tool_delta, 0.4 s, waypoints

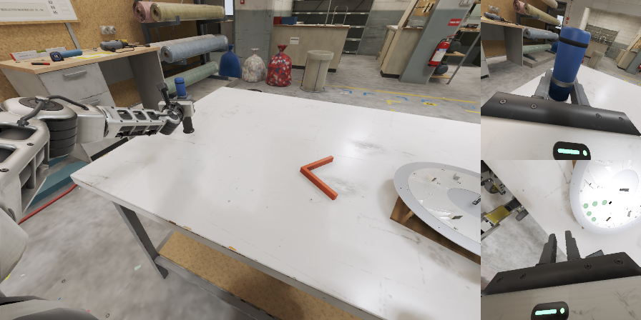R 419 181 123, 0 100 0, 72 0 70, 18. L -219 264 733, 2 1 100, 100 -1 -2, 34. Base. Head 24 38. Camera 398, 0 61 79, 100 0 0

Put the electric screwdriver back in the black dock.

R500500500 L500499500500500500536 B500500500
